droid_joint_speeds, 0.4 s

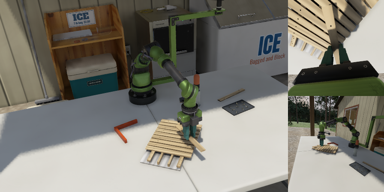R joints 0 51 14 62 -35 82 -20, 549 66 849, 0 0 -100, -16 99 0, 22. Camera 1477 -346 1622, -85 20 -49, 27 96 -8

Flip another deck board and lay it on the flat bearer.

[0.44, 0.17, 0.17, -0.16, -0.18, 0.03, -1.63, 0.79]
